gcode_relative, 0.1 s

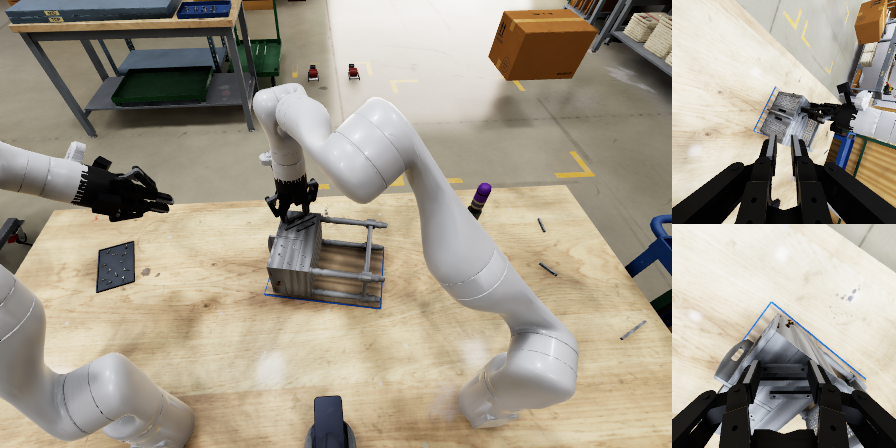R 506 62 157, 0 1 -100, 46 -89 -1, 52. L 427 334 299, 30 -64 -71, 30 -64 71, 16. Camera -84 -5 821, 63 -4 -77, -7 -100 0

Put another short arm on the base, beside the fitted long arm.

T1 G91 G1 X0.4 Y-0.7 Z-1.2 A0.0 B0.0 C0.0 S43.1
